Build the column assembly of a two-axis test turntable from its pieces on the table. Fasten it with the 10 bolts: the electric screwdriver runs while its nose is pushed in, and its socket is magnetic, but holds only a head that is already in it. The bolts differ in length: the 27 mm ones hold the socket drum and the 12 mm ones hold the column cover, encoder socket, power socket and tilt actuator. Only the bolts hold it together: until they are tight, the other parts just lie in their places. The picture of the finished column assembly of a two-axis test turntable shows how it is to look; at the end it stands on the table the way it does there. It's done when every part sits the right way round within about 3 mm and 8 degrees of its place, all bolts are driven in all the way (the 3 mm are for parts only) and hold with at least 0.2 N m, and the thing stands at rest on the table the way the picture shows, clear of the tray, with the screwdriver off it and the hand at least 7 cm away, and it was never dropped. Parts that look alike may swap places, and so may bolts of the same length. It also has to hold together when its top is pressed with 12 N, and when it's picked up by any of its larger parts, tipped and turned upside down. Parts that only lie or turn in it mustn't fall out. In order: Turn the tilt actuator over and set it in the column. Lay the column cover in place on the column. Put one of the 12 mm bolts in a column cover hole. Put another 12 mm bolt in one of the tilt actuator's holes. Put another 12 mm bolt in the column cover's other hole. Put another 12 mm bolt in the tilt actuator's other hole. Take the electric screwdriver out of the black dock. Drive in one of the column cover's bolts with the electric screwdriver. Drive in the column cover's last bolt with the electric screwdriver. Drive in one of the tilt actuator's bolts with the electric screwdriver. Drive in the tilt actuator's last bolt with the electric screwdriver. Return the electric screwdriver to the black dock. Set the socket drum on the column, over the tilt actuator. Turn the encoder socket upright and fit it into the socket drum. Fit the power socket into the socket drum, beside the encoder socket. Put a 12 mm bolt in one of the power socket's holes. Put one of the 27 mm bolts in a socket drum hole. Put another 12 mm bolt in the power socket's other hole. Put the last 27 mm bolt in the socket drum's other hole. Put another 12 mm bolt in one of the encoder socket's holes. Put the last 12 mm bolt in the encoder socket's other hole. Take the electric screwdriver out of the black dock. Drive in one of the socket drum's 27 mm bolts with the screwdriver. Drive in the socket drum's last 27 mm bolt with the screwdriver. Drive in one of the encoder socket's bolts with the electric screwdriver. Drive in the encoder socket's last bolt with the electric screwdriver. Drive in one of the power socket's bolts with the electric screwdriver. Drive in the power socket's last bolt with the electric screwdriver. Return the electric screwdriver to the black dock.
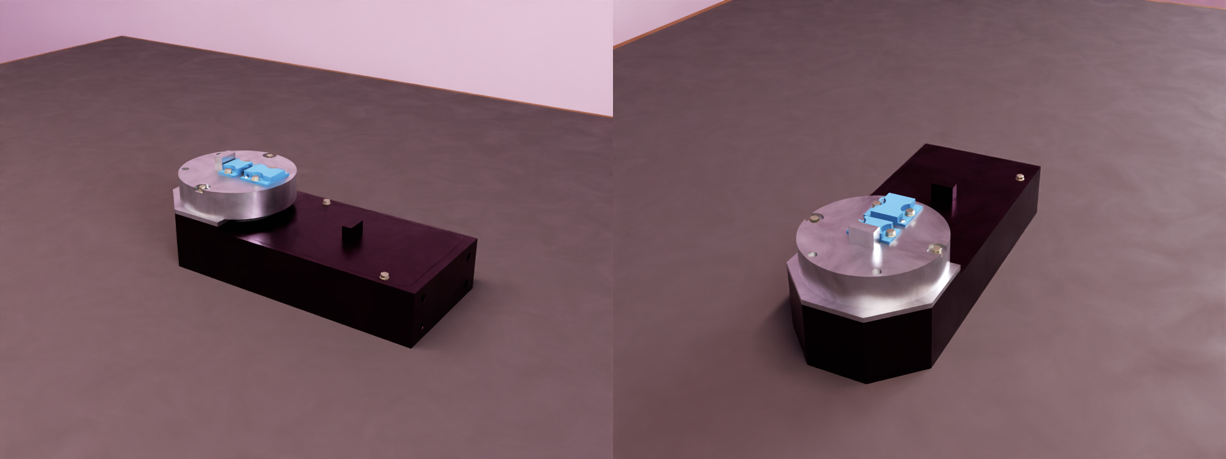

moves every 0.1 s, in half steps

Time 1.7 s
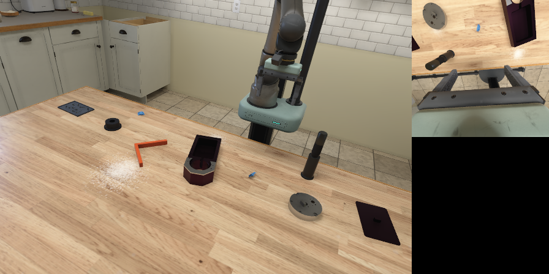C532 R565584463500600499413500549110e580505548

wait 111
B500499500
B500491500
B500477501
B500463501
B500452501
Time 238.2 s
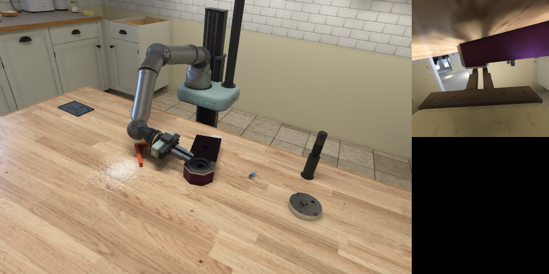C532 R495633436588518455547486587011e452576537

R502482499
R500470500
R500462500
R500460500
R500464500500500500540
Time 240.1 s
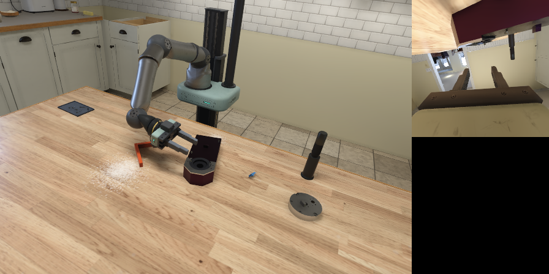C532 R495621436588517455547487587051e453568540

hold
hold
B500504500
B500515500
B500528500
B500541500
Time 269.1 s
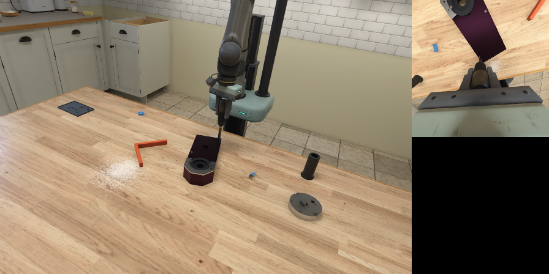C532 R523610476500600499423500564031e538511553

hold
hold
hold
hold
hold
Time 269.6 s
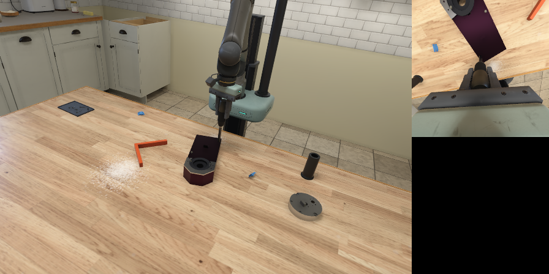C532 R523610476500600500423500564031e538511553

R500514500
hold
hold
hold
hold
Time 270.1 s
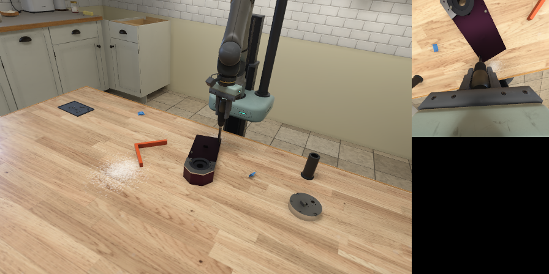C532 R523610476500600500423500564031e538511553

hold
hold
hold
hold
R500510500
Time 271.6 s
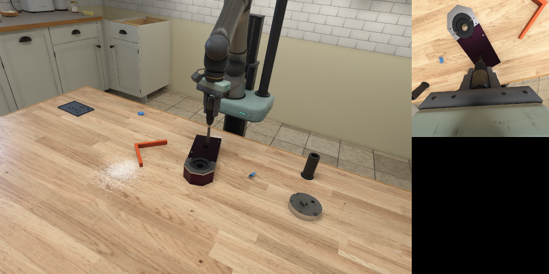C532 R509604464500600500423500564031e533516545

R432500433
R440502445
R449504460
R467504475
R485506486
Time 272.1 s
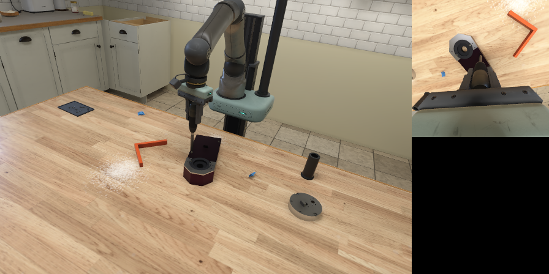C532 R496605452500600500423500564031e525526533

R495502494
hold
hold
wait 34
R500500503
R499502506
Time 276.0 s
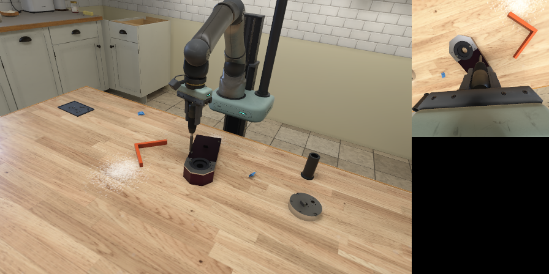C532 R495605452500600499423500564031e525527532

R500502507
R503502508
R503502508
R502504506
R501504504
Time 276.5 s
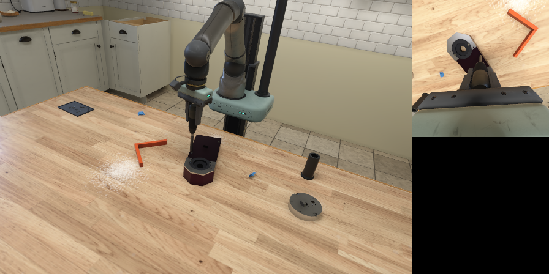C532 R496607453500600499423500564031e526526533

R500506503
R500506500
R500506500
R500506500
R501510502
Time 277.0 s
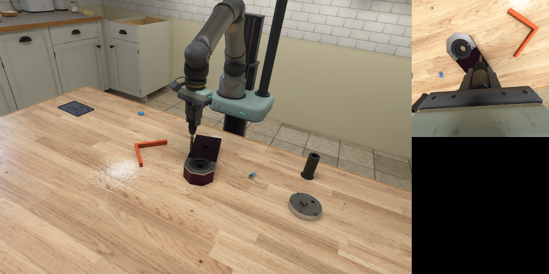C532 R496608454500600499423500564031e525526533

R500512503
R500510503
R498510501500500500500
R499512498
hold
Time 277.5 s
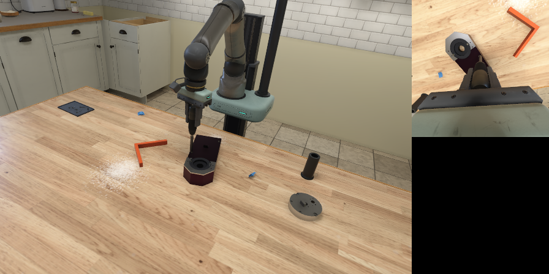C532 R496608454500600500423500564031e525526533

hold
R499512498
hold
hold
hold
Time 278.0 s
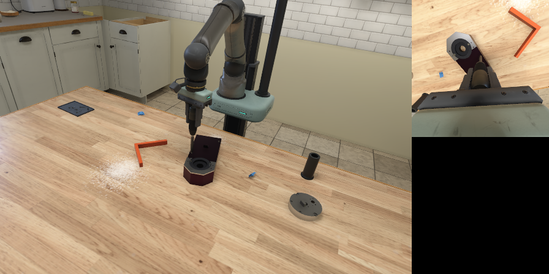C532 R496609454501600498423501564030e525526533

hold
hold
R498504501
R497498500
R497496500
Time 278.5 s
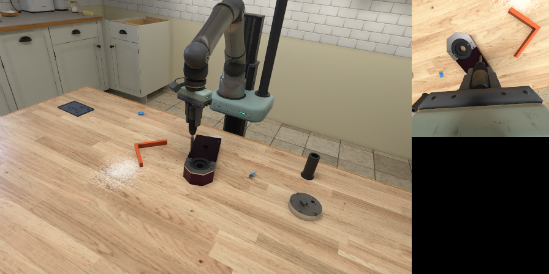C532 R496608454501600499423501564031e525526534

R497496500
R496494498
R496494495
R500496497
hold
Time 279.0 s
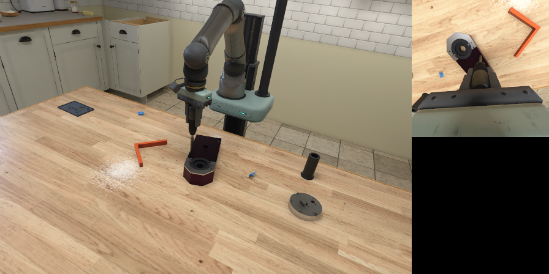C532 R496608453500600500423501564031e525526533

R501496502
R501496504
hold
R497496502
R494496502
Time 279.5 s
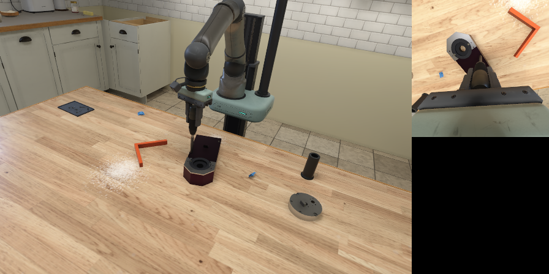C532 R496608454500600499423501564031e525525534

R494496499
R496496498
R498498497
R500500497
hold
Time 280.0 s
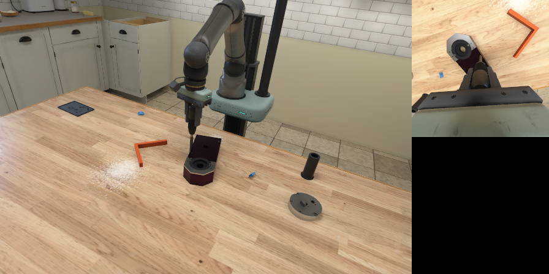C532 R496607453500600499423500564031e525526533

R504502502
R504502505
R502502506
R498502504
R496502501
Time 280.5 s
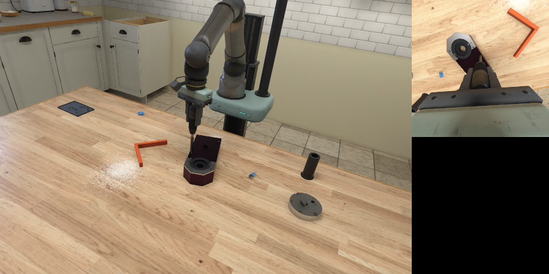C532 R496608454500600498423501564031e526525534

hold
hold
R503502500
R503504500
R500506500
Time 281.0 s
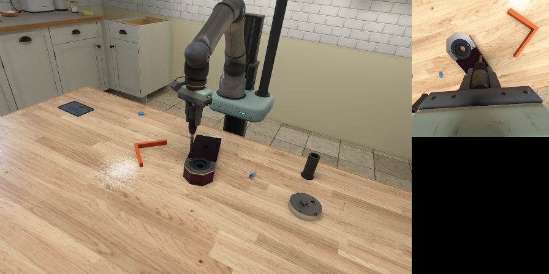C532 R496608454499600499423500564031e526525534

R500510500
R498512501
R500512500
R499512498
hold
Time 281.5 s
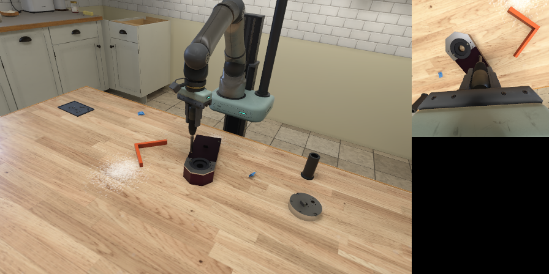C532 R496608454500600500423500564031e525526533

hold
hold
R498508501
hold
hold
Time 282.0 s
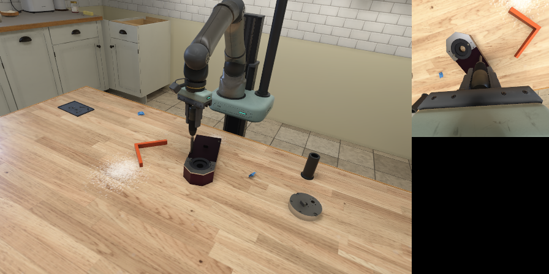C532 R496609454501600498423501564031e525526534

hold
hold
hold
hold
R497508500
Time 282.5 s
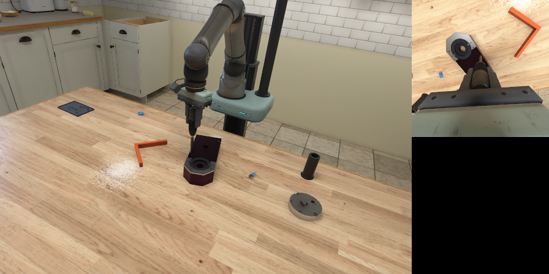C532 R496609454500600498423501564031e525526534

R497510500
hold
R498508501
hold
hold
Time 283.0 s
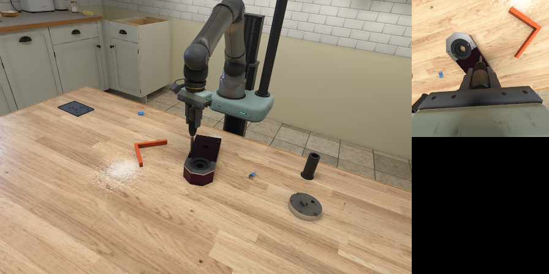C532 R496609454501600498423501564031e525526534

hold
hold
R497508500
hold
hold
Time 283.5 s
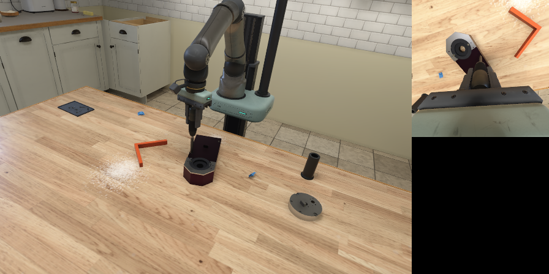C532 R496609454501600499423501564031e525526533

hold
R497508500
hold
R497508500
hold
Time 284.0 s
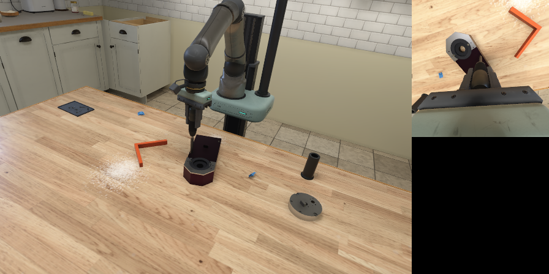C532 R496610454501600499423501564031e525526533

hold
R499508498
hold
hold
hold
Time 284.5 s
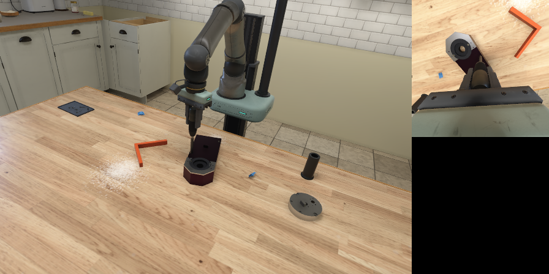C532 R496610454500600499423501564031e525526533

hold
R497508500
hold
hold
hold
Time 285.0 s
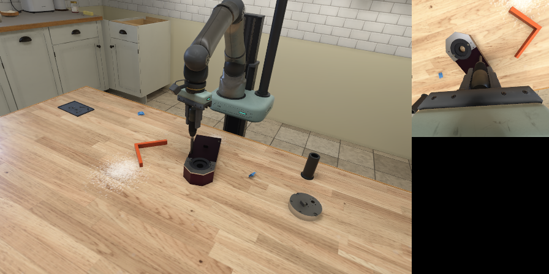C532 R496610454500600499423501564031e525526533

hold
R498508501
hold
hold
hold
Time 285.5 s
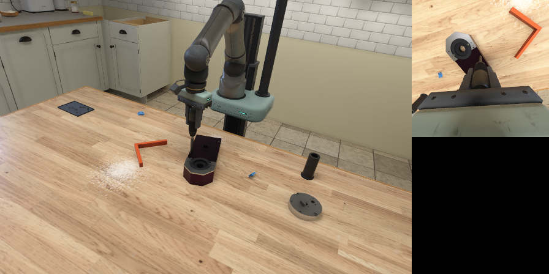C532 R496610454500600499423501564031e525526533

hold
R498508501
hold
R497508500
hold
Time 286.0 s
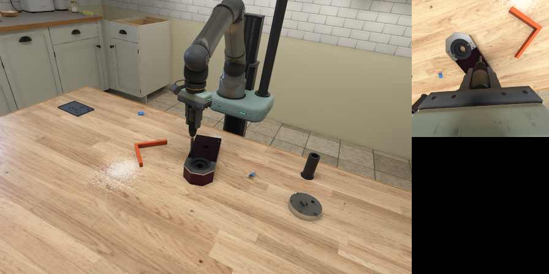C532 R496610454500600499423501564031e525526533

R499510498
hold
hold
R497510500
hold
